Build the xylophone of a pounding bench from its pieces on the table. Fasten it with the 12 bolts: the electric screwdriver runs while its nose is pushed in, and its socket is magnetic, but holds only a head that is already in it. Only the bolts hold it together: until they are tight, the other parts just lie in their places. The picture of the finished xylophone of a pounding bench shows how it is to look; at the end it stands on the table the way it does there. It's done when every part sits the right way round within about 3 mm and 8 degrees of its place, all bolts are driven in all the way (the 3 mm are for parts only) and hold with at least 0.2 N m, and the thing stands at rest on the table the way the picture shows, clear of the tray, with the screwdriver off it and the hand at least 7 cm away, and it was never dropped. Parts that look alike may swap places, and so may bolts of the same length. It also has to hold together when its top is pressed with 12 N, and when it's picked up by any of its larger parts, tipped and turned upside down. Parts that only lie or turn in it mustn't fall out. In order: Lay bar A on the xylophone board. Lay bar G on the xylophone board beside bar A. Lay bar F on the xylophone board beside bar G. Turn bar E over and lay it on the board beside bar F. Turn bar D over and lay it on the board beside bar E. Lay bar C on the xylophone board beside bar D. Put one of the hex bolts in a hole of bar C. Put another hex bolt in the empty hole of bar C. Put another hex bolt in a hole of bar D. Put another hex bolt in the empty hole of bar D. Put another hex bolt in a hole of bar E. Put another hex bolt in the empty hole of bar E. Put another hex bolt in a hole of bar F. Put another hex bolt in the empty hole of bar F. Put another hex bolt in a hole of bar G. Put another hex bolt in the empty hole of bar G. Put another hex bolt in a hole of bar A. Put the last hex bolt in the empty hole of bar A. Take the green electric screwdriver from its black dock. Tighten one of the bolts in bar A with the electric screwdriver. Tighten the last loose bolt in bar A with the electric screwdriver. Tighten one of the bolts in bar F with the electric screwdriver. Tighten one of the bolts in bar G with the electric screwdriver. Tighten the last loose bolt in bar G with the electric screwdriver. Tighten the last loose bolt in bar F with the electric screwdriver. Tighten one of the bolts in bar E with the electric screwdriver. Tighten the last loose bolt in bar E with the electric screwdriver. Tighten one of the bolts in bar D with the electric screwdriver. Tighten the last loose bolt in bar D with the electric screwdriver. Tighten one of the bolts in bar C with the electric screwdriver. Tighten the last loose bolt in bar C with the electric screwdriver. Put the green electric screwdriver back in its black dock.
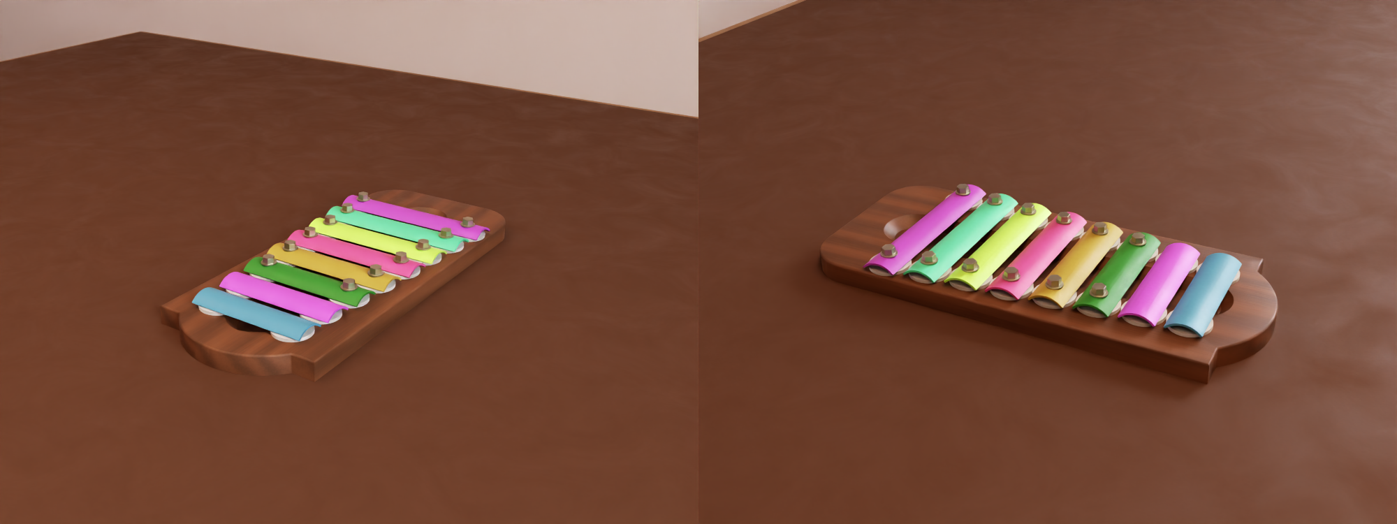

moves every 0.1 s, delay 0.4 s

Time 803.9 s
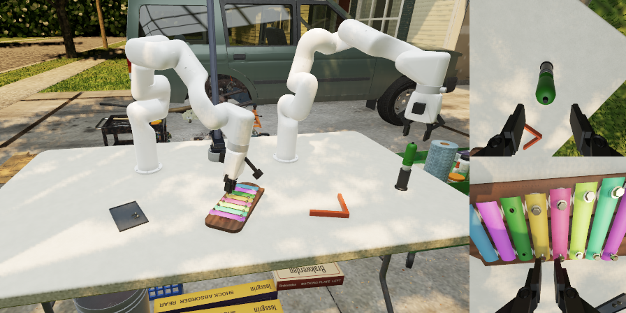C524 R494636480482598503455494411017e428519524 L668594502500600500564500423060e590515573

R481498495491514505500
R479499495490514505500
R479499494489514504500
R480498494489514503500
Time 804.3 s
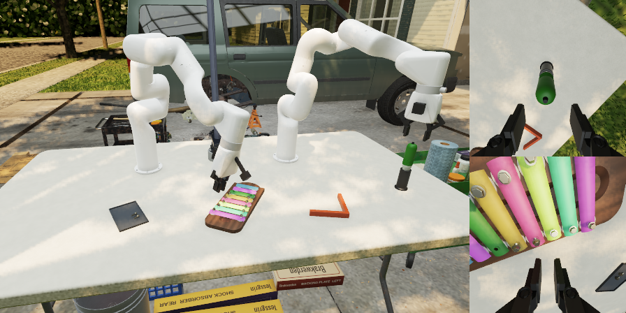C524 R484634477473596495437479425017e425517527 L668594502500600500564500423060e590515574

R480498494489514503500
R479497495489514503500
R479498496489514503500
R478499496489514503500
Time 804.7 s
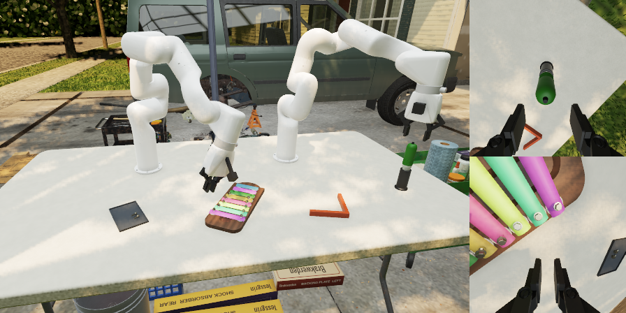C524 R475634474466593487425464445017e423515530 L668594502500600500564500423060e590515573

R479499496488513503500
R479500494487513502500
R480500494488512502500
R480499495488512501500
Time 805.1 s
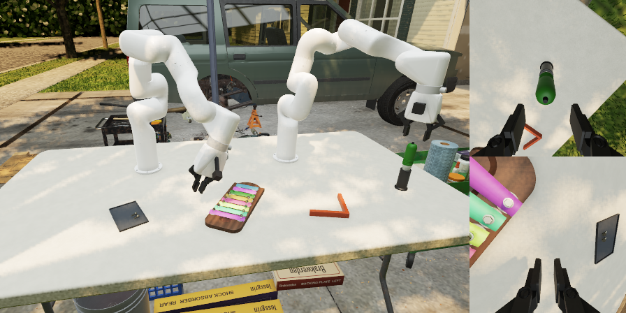C524 R466633472458589480417454469017e421514532 L668594502500600500564500423060e590515573

R479499495487512501500
R479500494486512501500
R480500495486512501500
R479499494486512501500
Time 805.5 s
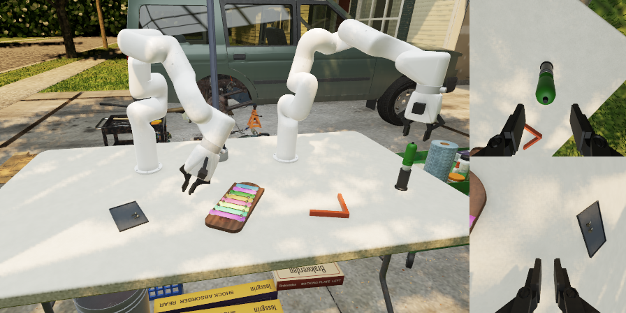C524 R456632470451583473415448496017e419514533 L668594502500600500564500423060e590515573

R481499494486511500500
R481500494486510500500
R480500494486510500500
R479500494485510499500
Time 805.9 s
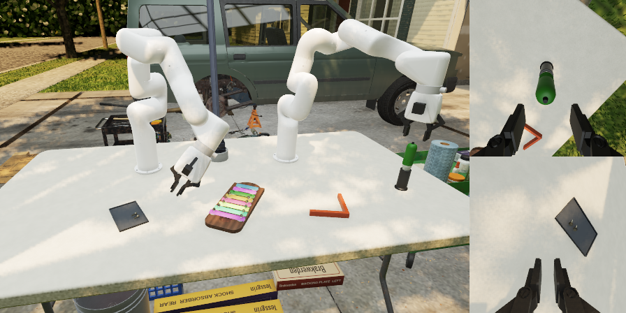C524 R447632468444576466417449523017e418513534 L668594502500600500564500423060e590515573

R478501494485510499500
R479502493485510499500
R480502494485509499500
R479503495484509499500
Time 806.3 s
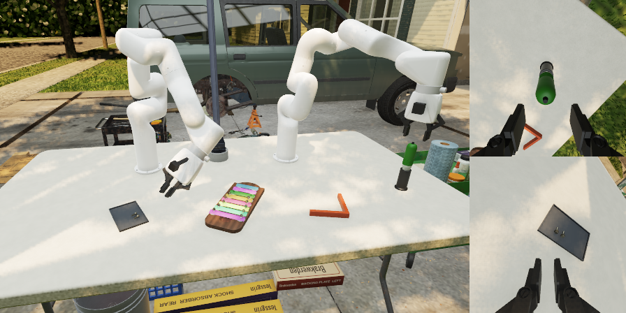C524 R438632465438568460423457546017e418513534 L668594502500600500564500423060e590515573

R479503495484508498500
R479504496484508498500
R481506496484508498500
R480512497485507498500e516507492
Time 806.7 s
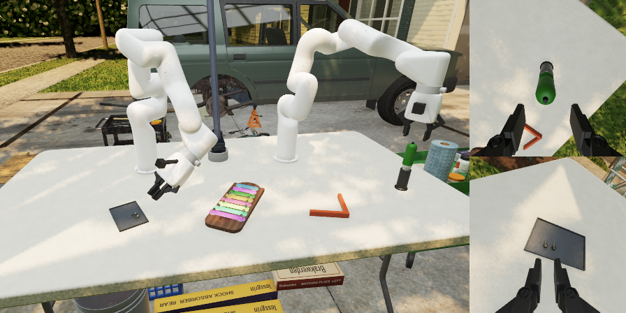C524 R429633462433559455430471566017e418513533 L668594502500600500564500423060e590515573

R484514496488505498500
R492514497493502499500
R497511498497501500500
R499505499
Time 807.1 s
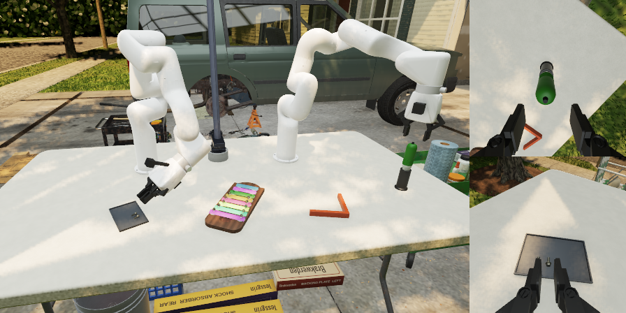C524 R420635460429550451439491579017e421515530 L668594502500600500564500423060e590515573

R500501500
hold
hold
hold
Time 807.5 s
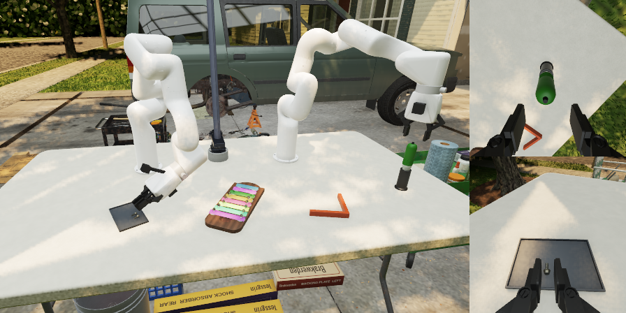C524 R416641459427545449442499582017e427518527 L668594502500600500564500423060e590515573

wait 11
R500501500
R501504500
R501508499
R500510499
R498509499
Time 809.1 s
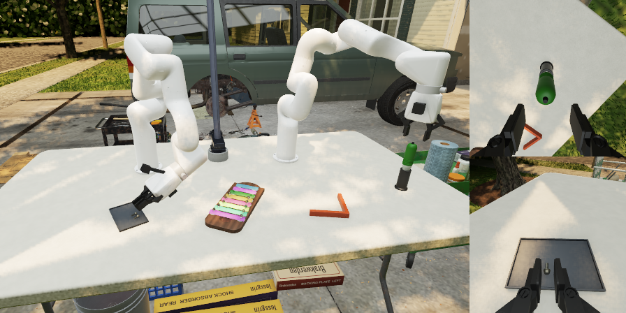C524 R416641459427546449442499581017e427518526 L668594502500600500564500423060e590515573

R498506498
R497503497
R497501497
R496500497
